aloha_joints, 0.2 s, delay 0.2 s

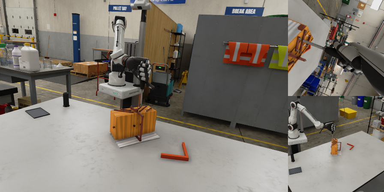R joints -43 10 119 -53 -49 -18, 463 564 320, 68 66 -32, -69 72 1, 0, tips 92 136 113, 31 50 89, 8 51 78, -17 52 69, -42 62 70. Torso joints 482. Base. Camera 1173 1024 503, -81 -51 -30, -56 82 10
[-0.750, 0.175, 2.077, -0.920, -0.860, -0.316, 0.00, 0.092, 0.136, 0.113, 0.031, 0.050, 0.089, 0.008, 0.051, 0.078, -0.017, 0.052, 0.069, -0.042, 0.062, 0.070, 0.482, 0.000, 0.000, 0.000]

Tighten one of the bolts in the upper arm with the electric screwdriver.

[-0.752, 0.171, 2.077, -0.932, -0.855, -0.302, 0.00, 0.091, 0.135, 0.113, 0.031, 0.051, 0.087, 0.008, 0.054, 0.079, -0.017, 0.054, 0.068, -0.042, 0.063, 0.070, 0.482, 0.000, 0.000, 0.000]
